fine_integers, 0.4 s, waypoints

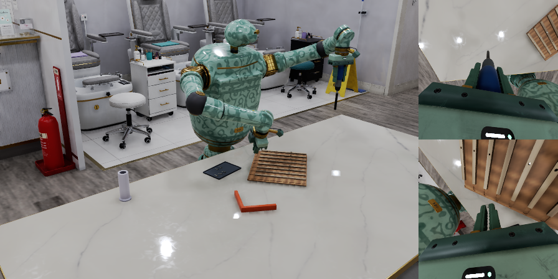R 398 -107 67, -45 25 -86, 78 -35 -51, 6. L 465 359 333, 0 0 -100, -33 -94 0, 34. Base. Camera 1645 -1312 816, -74 56 -38, 60 80 0
39817,-10739,6706,-22289,-14227,3503,610,46517,35908,33278,30924,-5328,46,3420,0,0,0

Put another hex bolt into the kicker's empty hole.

40104,-1374,6526,-15546,-19826,-3667,0,46517,35906,33356,30928,-5322,51,0,10,2,4
